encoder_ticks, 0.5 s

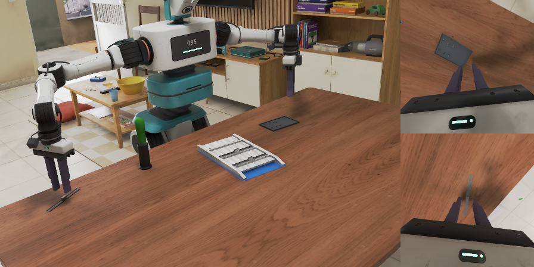R joints 110 100 -116 75 -92 83 -138, 283 -687 48, 0 0 -100, -91 -42 0, 36. L joints 61 68 -52 117 86 -105 76, 390 330 129, 1 0 -100, -50 86 0, 30. Torso joints 300. Base. Camera 1553 -1097 722, -73 57 -39, 64 77 -7
3299,3184,727,2906,1005,2992,474,36,2746,2821,1459,3383,3022,857,2907,30,300,0,0,2048

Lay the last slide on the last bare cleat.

3267,3175,682,2898,1035,2918,468,30,2746,2821,1459,3383,3022,857,2907,30,300,0,0,2048
